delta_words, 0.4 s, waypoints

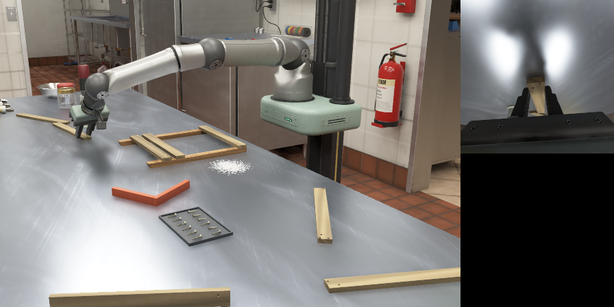R -479 435 1614, -40 77 49, -78 -1 -63, 26. Base. Camera 455, 0 30 95, 100 0 0

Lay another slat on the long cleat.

R left 3 away 25 cw 5 close 26 B500500500
